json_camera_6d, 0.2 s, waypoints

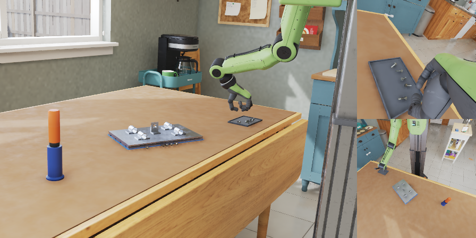R 261 -29 1814, -3 93 37, 100 1 6, 4, tips 18 33 106, 18 61 108, 7 43 74, -10 40 66. Base. Camera 466, 5 -97 -25
{"arm": {"position": [0.261, -0.029, 1.814], "rotation": [-0.054, -0.375, 0.926, 0.998, 0.012, 0.063], "gripper": 0.004, "thumb": [0.018, 0.033, 0.106], "index": [0.018, 0.061, 0.108], "middle": [0.007, 0.043, 0.074], "ring": [-0.010, 0.040, 0.066]}, "base": [0.000, 0.000, 0.000]}

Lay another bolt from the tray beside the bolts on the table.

{"arm": {"position": [0.284, -0.017, 1.840], "rotation": [-0.083, -0.392, 0.916, 0.996, -0.003, 0.089], "gripper": 0.004, "thumb": [0.018, 0.033, 0.106], "index": [0.018, 0.061, 0.108], "middle": [0.007, 0.043, 0.074], "ring": [-0.010, 0.041, 0.065]}, "base": [0.000, 0.000, 0.000]}
